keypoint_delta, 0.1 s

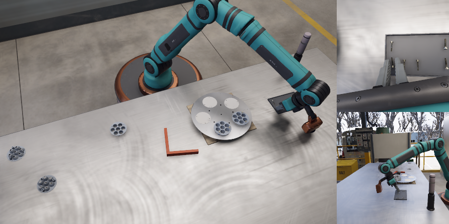R 517 1027 855, -24 88 42, 86 -1 51, 12. Base. Camera 1046, 0 78 63, 100 0 0

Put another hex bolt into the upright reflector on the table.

R500502500500500500500500500 B500500500
